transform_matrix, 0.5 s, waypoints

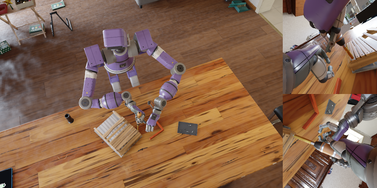R 575 -59 974, 87 -45 -19, 42 89 -17, 0, tips 64 97 79, 21 34 79, 5 28 62, -11 28 55. L 588 11 866, 32 -32 -89, -63 63 -45, 2, tips 18 -34 107, 18 -60 108, 7 -43 74, -10 -40 66. Base. Camera 1222 -160 2397, -52 12 -84, 34 94 -7
right matrix: -0.249 0.424 0.871 0.575 -0.064 0.890 -0.452 -0.059 -0.966 -0.168 -0.194 0.974; gripper: 0.000; thumb: 0.064 0.097 0.079; index: 0.021 0.034 0.079; middle: 0.005 0.028 0.062; ring: -0.011 0.028 0.055
left matrix: -0.703 -0.634 0.321 0.588 -0.711 0.627 -0.318 0.011 0.000 -0.452 -0.892 0.866; gripper: 0.002; thumb: 0.018 -0.034 0.107; index: 0.018 -0.060 0.108; middle: 0.007 -0.043 0.074; ring: -0.010 -0.040 0.066
base: 0.000 0.000 0.000

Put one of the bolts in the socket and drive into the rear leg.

right matrix: -0.236 0.427 0.873 0.572 -0.095 0.884 -0.458 -0.054 -0.967 -0.191 -0.168 0.975; thumb: 0.064 0.095 0.080; index: 0.021 0.034 0.073; middle: 0.006 0.030 0.059; ring: -0.011 0.031 0.051
left matrix: -0.703 -0.635 0.321 0.588 -0.711 0.626 -0.320 0.011 0.002 -0.453 -0.891 0.866; thumb: 0.018 -0.035 0.106; index: 0.018 -0.059 0.108
